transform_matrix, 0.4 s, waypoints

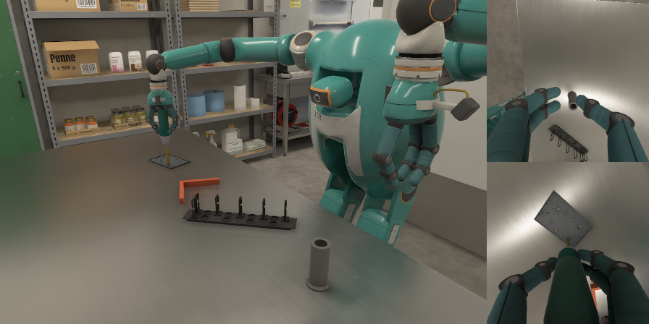R 482 -501 907, -1 2 -100, -86 52 2, 26, tips 0 -22 145, 12 21 145, -12 21 146. L 425 433 1041, 0 0 -100, 100 0 0, 22, tips 0 20 145, 12 -19 147, -12 -18 146. Base. Camera 883 732 1259, -48 -80 -36, -85 52 -2
right matrix: -0.517 -0.856 -0.012 0.482 -0.856 0.517 0.018 -0.501 -0.009 0.020 -1.000 0.907; gripper: 0.026; thumb: 0.000 -0.022 0.145; index: 0.012 0.021 0.145; middle: -0.012 0.021 0.146
left matrix: -0.001 1.000 0.002 0.425 1.000 0.001 -0.001 0.433 -0.001 0.002 -1.000 1.041; gripper: 0.022; thumb: 0.000 0.020 0.145; index: 0.012 -0.019 0.147; middle: -0.012 -0.018 0.146
base: 0.000 0.000 0.000

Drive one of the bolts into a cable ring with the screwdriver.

right matrix: -0.518 -0.855 -0.011 0.482 -0.855 0.518 0.017 -0.502 -0.009 0.018 -1.000 0.904; gripper: 0.012; thumb: 0.000 0.002 0.134; index: 0.012 0.000 0.137; middle: -0.012 0.001 0.139
left matrix: -0.002 1.000 -0.003 0.424 1.000 0.002 0.006 0.433 0.006 -0.003 -1.000 1.041; thumb: 0.000 0.019 0.145; middle: -0.012 -0.019 0.146
base: 0.000 0.001 0.000
